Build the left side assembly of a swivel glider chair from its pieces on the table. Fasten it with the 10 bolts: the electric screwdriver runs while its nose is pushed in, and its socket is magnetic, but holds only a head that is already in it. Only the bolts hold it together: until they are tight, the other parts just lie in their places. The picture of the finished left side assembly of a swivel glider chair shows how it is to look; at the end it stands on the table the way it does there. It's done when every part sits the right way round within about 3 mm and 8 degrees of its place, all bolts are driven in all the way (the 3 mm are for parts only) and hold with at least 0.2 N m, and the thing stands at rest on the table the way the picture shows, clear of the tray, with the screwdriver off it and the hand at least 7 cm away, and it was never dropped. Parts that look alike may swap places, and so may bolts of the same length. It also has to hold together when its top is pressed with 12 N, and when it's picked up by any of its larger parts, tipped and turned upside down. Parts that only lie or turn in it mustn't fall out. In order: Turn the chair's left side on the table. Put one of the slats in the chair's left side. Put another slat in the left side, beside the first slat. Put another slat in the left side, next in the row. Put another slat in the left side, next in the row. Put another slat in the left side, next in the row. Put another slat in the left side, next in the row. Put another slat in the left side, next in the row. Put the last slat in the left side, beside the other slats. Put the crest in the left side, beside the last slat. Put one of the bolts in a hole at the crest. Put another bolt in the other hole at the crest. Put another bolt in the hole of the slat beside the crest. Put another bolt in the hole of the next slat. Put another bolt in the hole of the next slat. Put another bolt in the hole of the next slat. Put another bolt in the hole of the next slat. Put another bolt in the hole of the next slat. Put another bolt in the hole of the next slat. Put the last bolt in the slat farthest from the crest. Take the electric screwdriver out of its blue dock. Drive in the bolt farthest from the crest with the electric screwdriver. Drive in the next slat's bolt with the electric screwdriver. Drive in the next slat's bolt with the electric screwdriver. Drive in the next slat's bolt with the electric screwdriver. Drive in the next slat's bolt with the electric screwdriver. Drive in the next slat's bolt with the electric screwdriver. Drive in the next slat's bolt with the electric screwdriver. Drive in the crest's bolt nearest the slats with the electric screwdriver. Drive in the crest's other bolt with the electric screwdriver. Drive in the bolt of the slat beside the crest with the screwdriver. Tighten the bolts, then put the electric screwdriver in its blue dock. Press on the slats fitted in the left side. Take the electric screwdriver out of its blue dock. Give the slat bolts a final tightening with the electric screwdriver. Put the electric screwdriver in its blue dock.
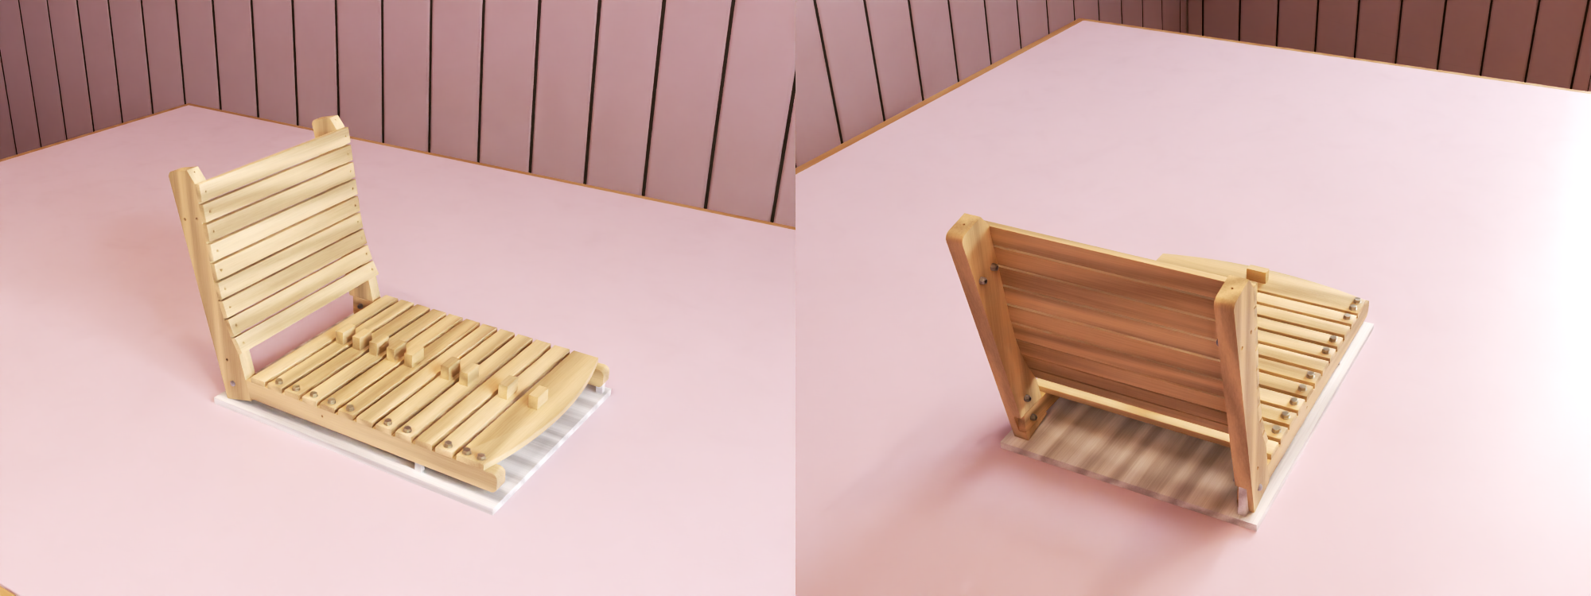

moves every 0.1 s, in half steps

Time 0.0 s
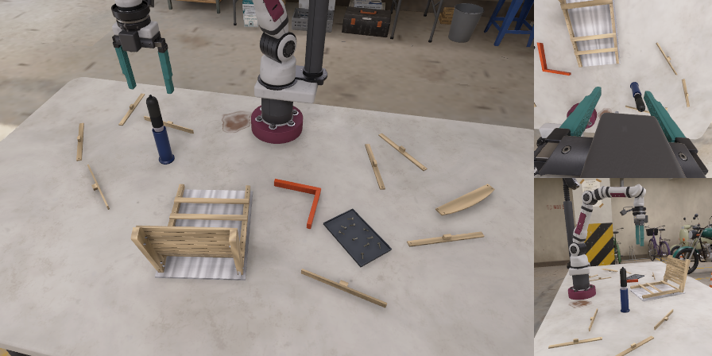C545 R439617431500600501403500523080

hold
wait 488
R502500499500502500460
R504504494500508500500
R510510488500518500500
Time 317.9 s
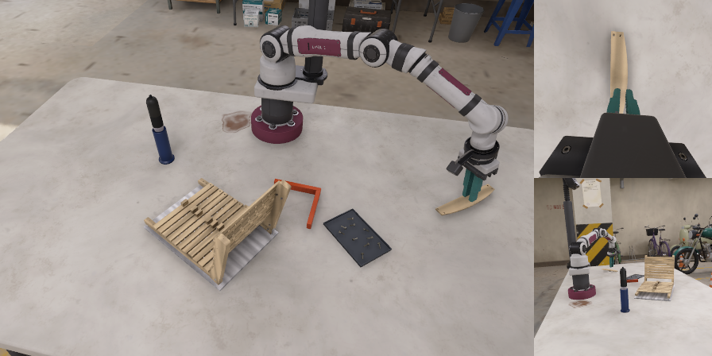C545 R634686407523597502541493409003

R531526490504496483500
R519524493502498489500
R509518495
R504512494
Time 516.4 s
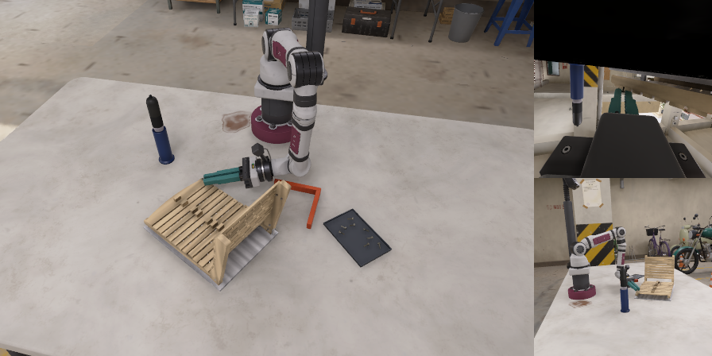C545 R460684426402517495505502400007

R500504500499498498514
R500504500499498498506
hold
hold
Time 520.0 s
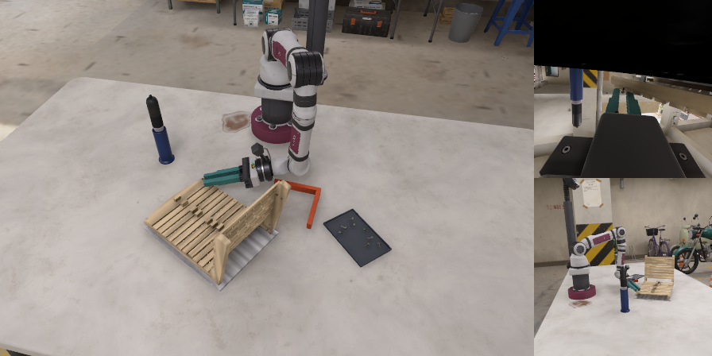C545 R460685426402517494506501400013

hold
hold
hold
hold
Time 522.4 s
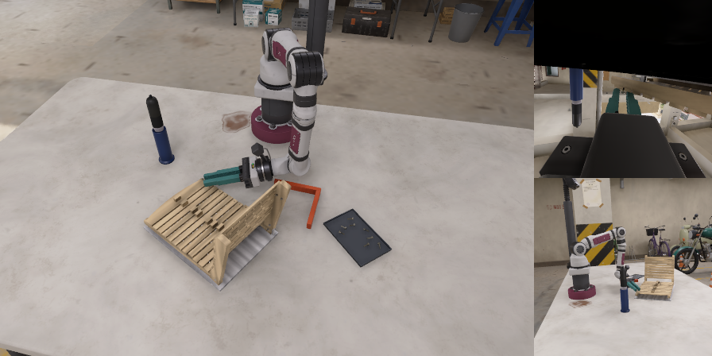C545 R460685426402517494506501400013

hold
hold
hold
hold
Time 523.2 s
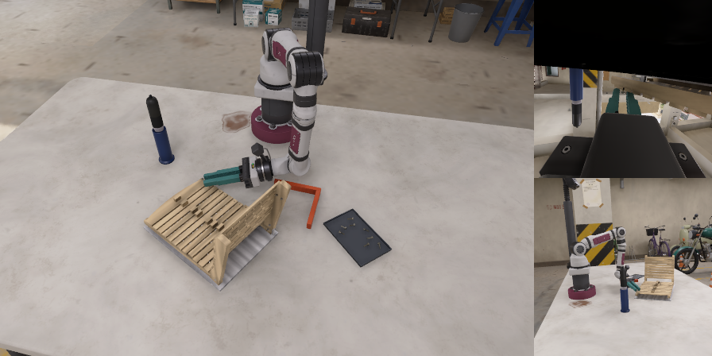C545 R460685426402517494506501400013

hold
hold
hold
hold
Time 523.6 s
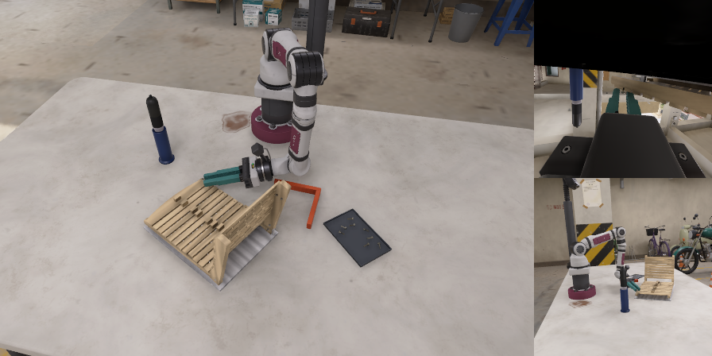C545 R460685426402517494506501400013

hold
hold
hold
hold
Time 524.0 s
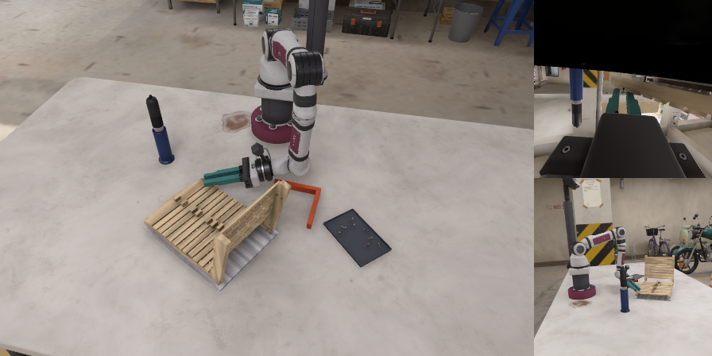C545 R460685426402517494506501400013

hold
hold
hold
hold
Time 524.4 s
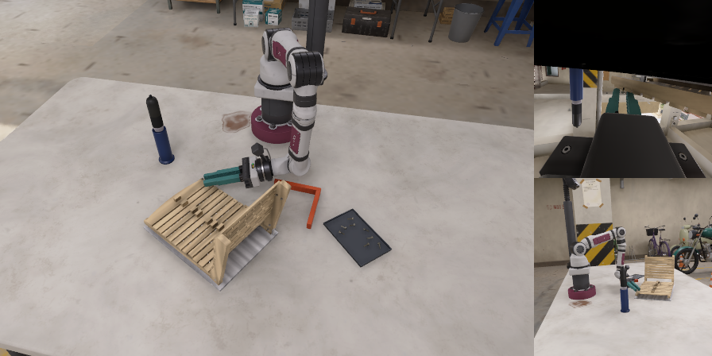C545 R460685426402517494506501400013

hold
hold
hold
hold
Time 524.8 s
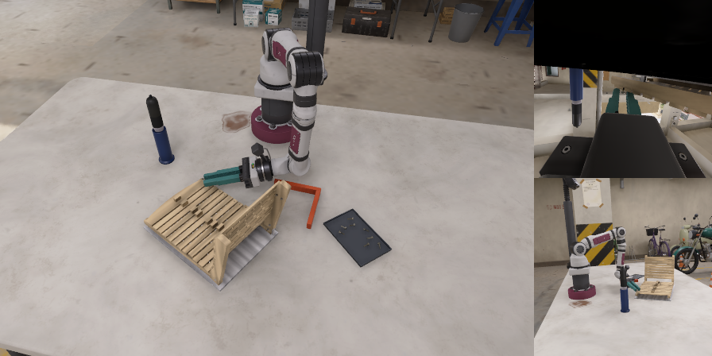C545 R460685426402517494506501400013

hold
hold
R500496500
R500488500
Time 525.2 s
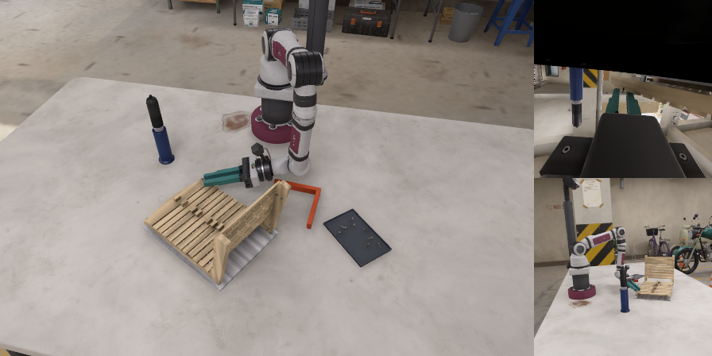C545 R460685426402517494506501400013

R510478498499504496500
R525466493498506490500
R548462486495508481500
R570468477492510473500
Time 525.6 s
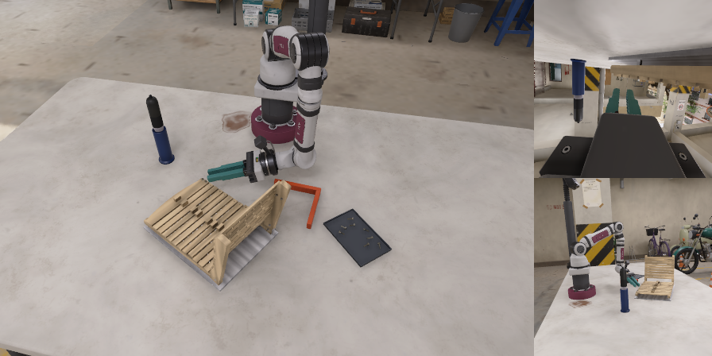C545 R465679424403524497503499400013

R587480471490512468503
R598492466490514463500
R604502464491514461500
R606510463491512461495
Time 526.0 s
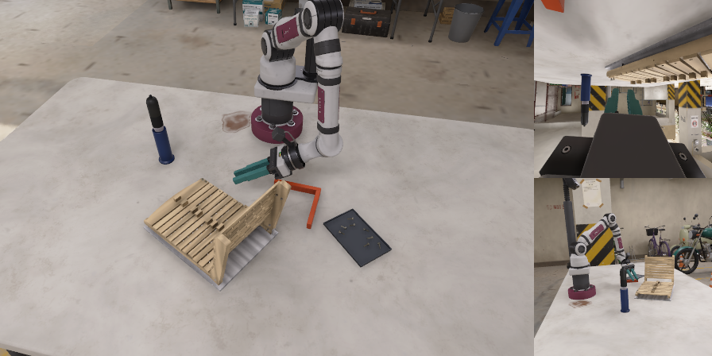C545 R485676418412547503493493400016

R606514463491512459500
R610518462492512458500
R610518462492510458500
R608516463492510456500
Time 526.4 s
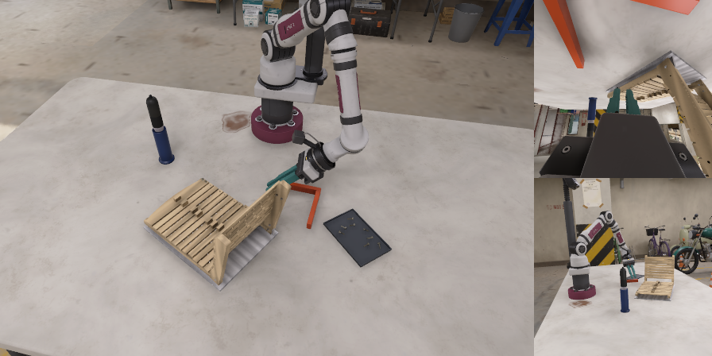C545 R506679410428569506483490402011

R609514465492512456500
R610514462492512456500
R608514463492510456500
R607514461491510454500
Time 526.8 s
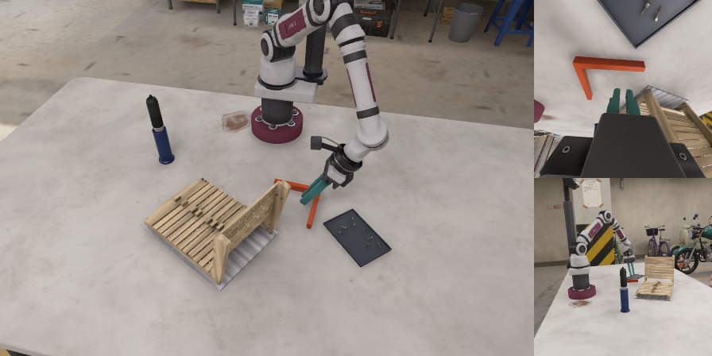C545 R528682403452587506473491404011

R609514460491510454500
R609516460492512456500
R607520461494512455500
R600526464494510457500
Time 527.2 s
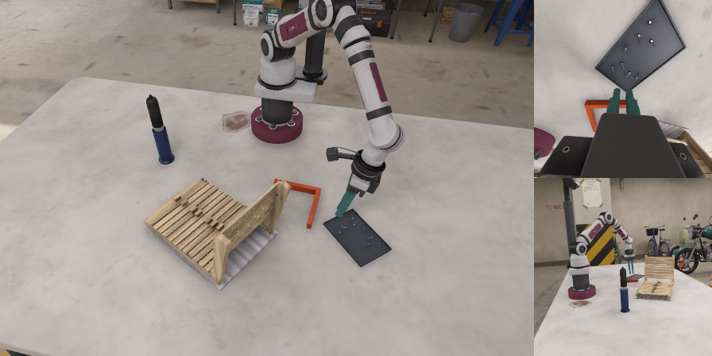C545 R550685395480598503463496407011

R581528471495508464500
R555526481494506474500
R530518489496504484500
R511510496499502492500
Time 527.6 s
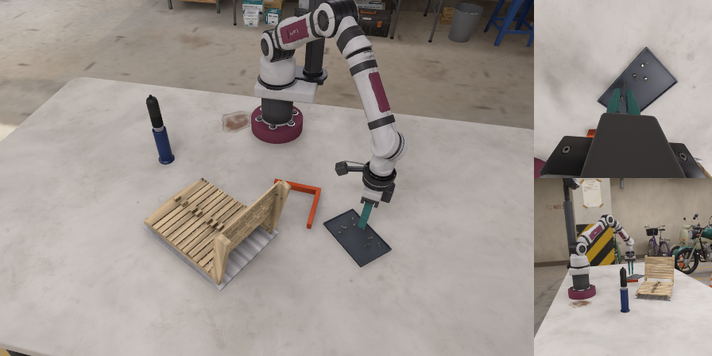C545 R562690391497600501459500409011

hold
R500500500
hold
hold
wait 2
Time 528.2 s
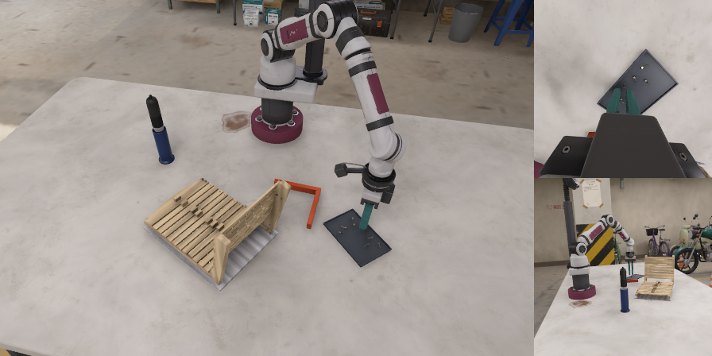C545 R563690391499600501458500409011

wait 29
R500502500
R499506498500498500500
R497510499500496500500
R497514499500496500500
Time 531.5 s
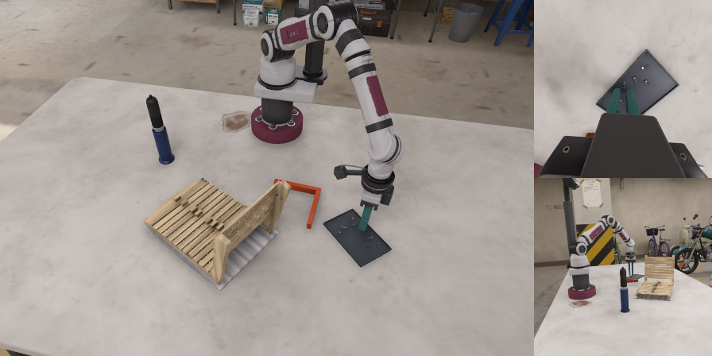C545 R562692390499600501460501408011

R497516499500496500500
R499516498
R500512500
R500508500
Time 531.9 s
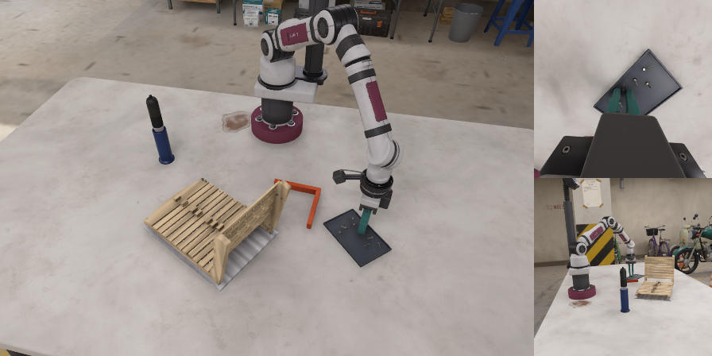C545 R562695390499600501461501408011

hold
R500502500
R500500500500500500497
hold
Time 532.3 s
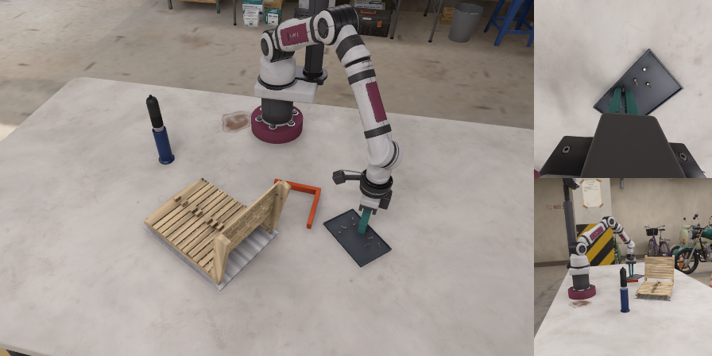C545 R562695390499600501461501408007

R500500500500500500497
hold
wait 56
R498492501
R493480503500498504500
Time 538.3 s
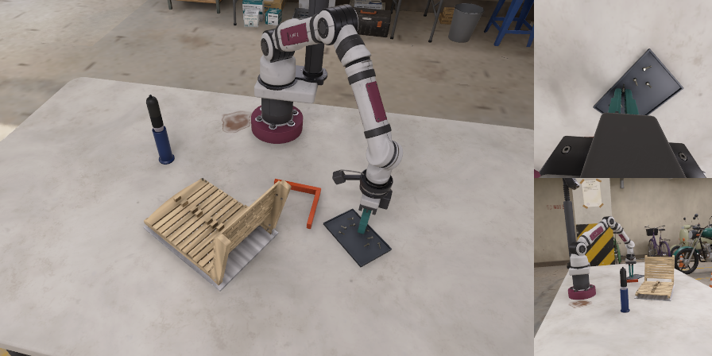C545 R562695390499600501461501408006

R474464510501496513500
R451456519502494523500
R423458528505492535500
R400466534506490543500
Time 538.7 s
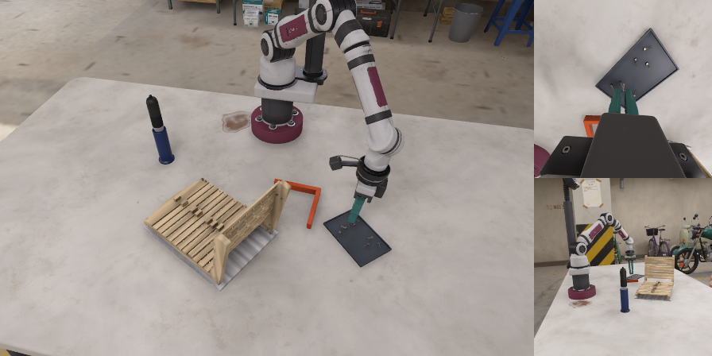C545 R553687394485599502466496406006

R387474539507490547500
R385478540510490548500
R383480541510488550500
R382480539509488550500
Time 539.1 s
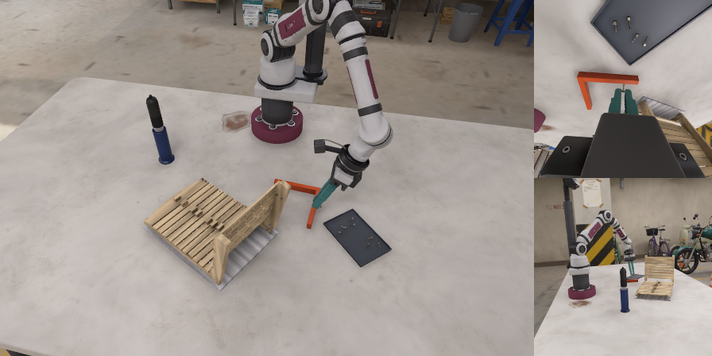C545 R530682402455589504475492403006

R382480539508490548500
R380482540510490548500
R382482539510490548500
R386482538510488548500
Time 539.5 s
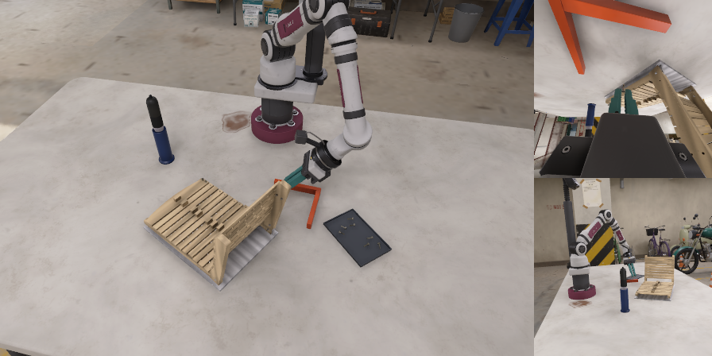C545 R506678410429571505485492401006

R389482534510488548500
R391482533510488550500
R391484535508488548500
R393488535509488546500
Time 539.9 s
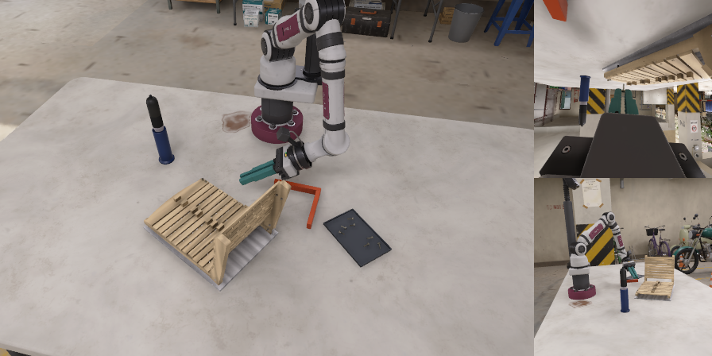C545 R483674416411545501496495400006

R397502533508488544500
R409516526508488538500
R435530521506490528500
R460536513503492518500
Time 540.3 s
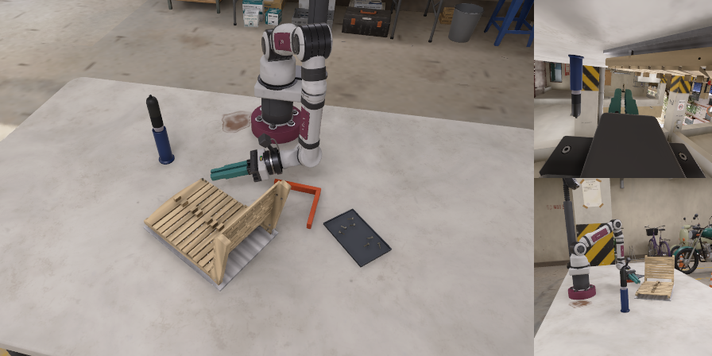C545 R465677422402521496504500400006

R479530508502496510500
R493518505
R499508503
hold
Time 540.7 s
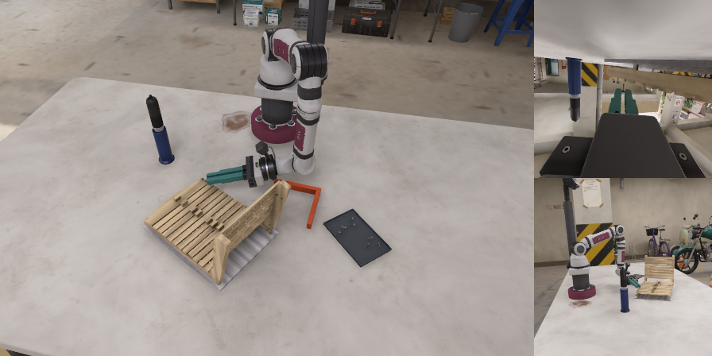C545 R463681423402517494506501400006

R500502500
hold
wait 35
R501502502
R503504501
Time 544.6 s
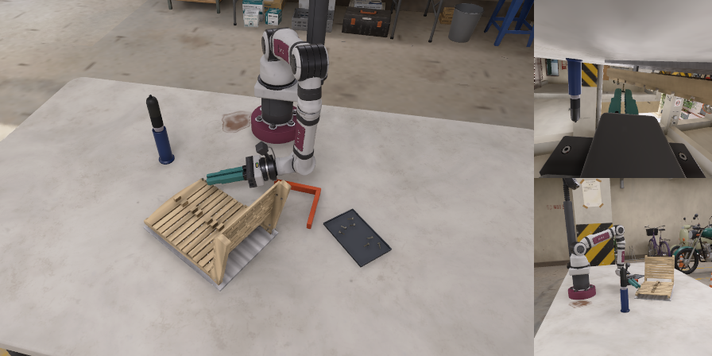C545 R463682423402517494506501400006

R503506501
R500506500
R500506500
R500504500
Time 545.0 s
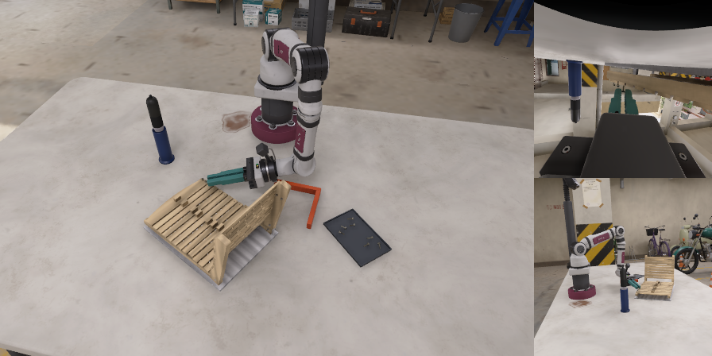C545 R463683423402517494506501400006

hold
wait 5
R500504500
R499506498
R499508498
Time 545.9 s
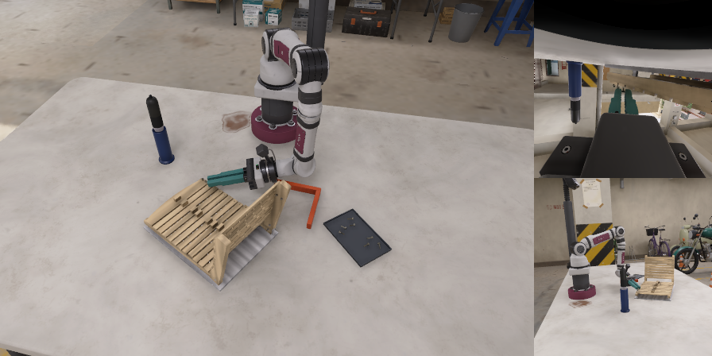C545 R463684423402517494506502400006

R500508500
R500506500
hold
hold
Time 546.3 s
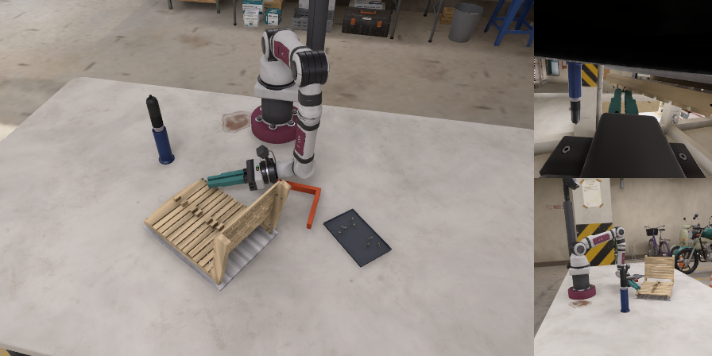C545 R463684423402516494506501400006

hold
hold
hold
hold
R500504500
R500502500
R501502502
hold
hold
hold
R500502500
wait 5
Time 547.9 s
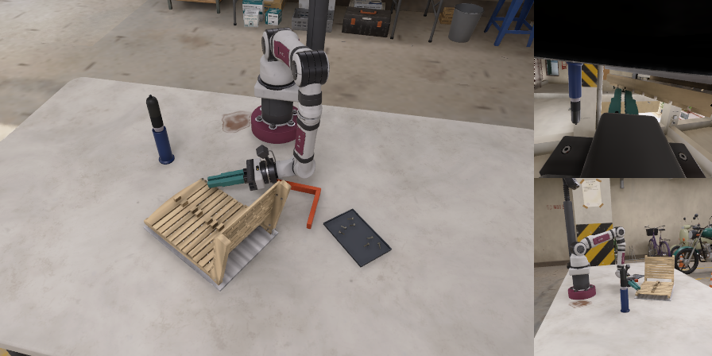C545 R463684423402517494506501400006

R500502500500500500506
hold
hold
hold
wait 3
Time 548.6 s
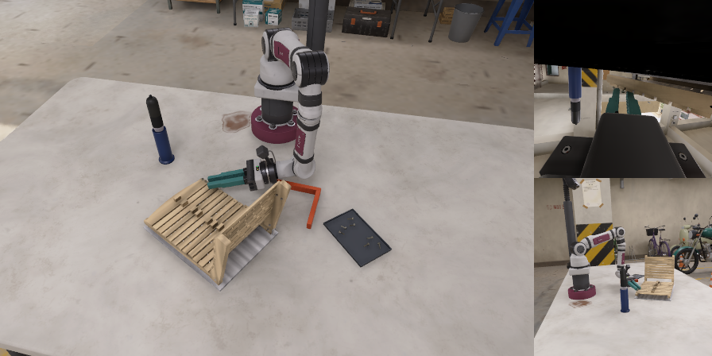C545 R463685423402517494506501400012

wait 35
R502494499
R503484501497502499500
R511474500489510498500
R519466499479518495500
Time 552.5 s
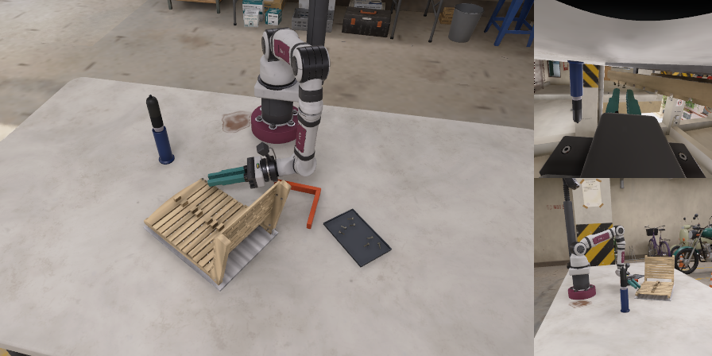C545 R464682423402517496503498400012

R534468500466530494500
R547476499456540491503
R559488497450546492500
R564500495447548490500
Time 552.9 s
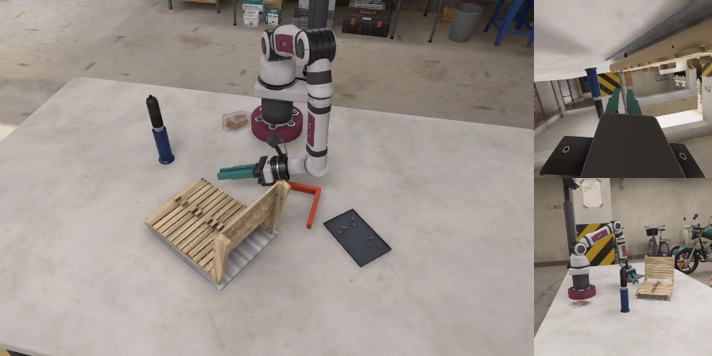C545 R473676423404524515478471407015

R568510493446548489495
R571516490447548486500
R572518487449550485500
R571520483450550487500
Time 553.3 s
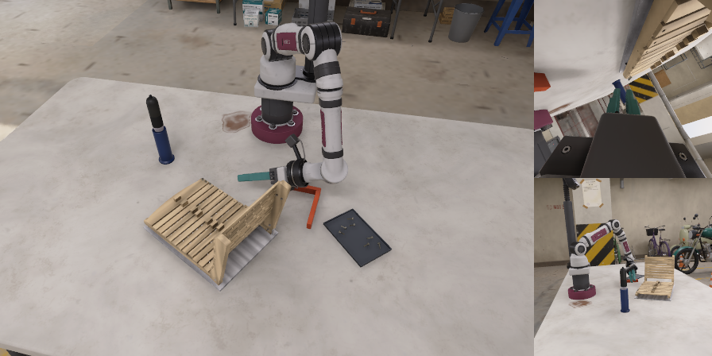C545 R487679421415541534447444436010

R572520481452550486500
R576520479452552486500
R579518476452552486500
R579516476454554486500
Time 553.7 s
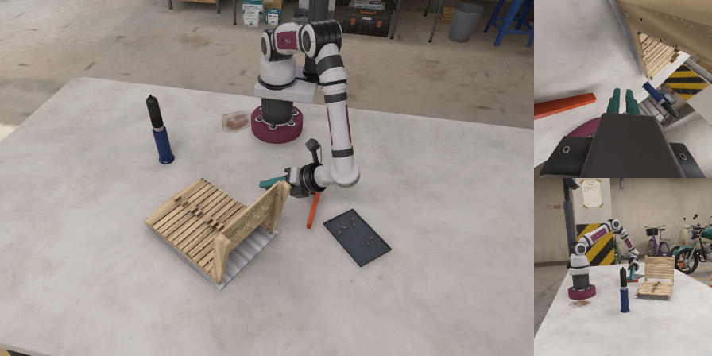C545 R503683417433561543427434480010

R581514475454554486500
R582510475454554486500
R584506472456556487500
R583502470458558486500
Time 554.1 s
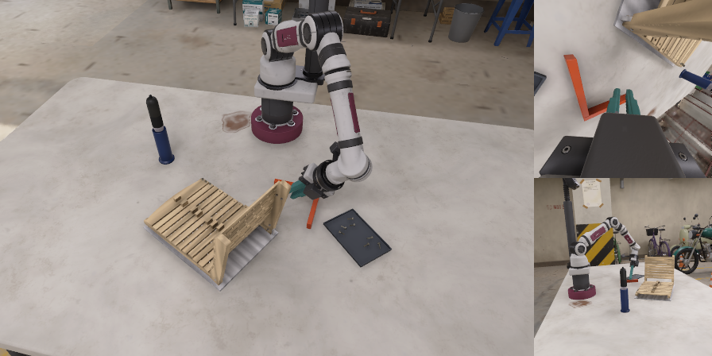C545 R519685412456580541424442529010

R582500468460558485500
R582498468461558487500
R581502465463558488500
R580504463463558488500
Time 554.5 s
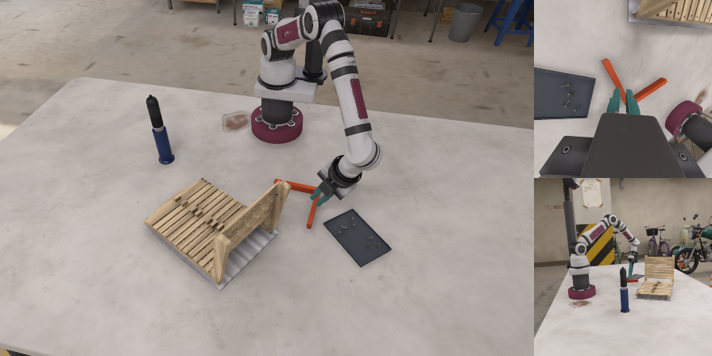C545 R536685405477592531441461571010

R578508464463558487500
R576510464465558486500
R570514465467556487500
R564518467470552488500
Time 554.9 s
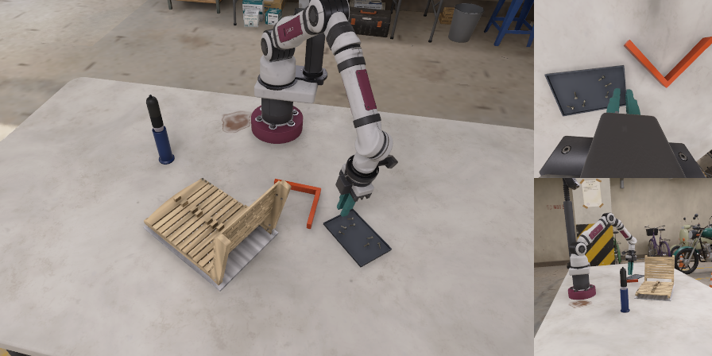C545 R551687398493599513472485595010

R548520475475542490500
R532518483482528492500
R514512492490514495500
R506506498
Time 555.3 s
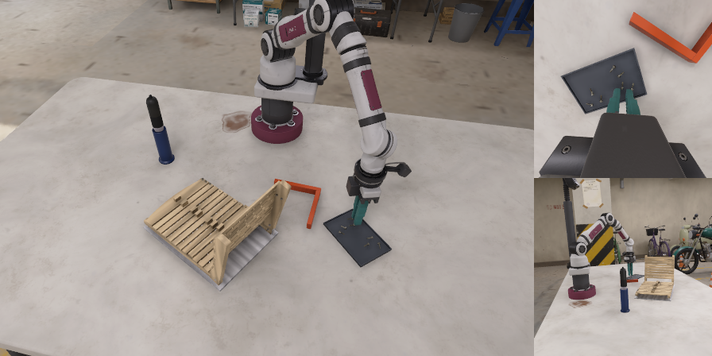C545 R559690394499600501493499600010

hold
hold
R500500500
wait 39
R500502500
R502506499
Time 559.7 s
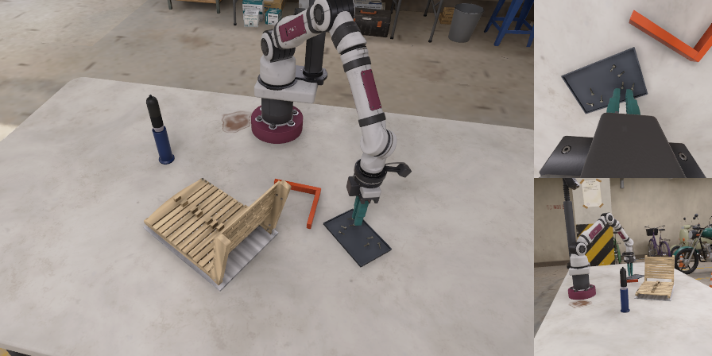C545 R559691394499600500493500600010

R502510499
R502514499
R500516500
R500514500
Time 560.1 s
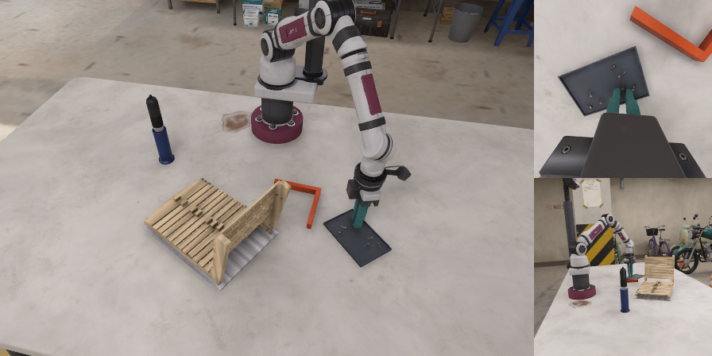C545 R559693394499600500493500600010

R500512500
R499508498
R500504500
hold
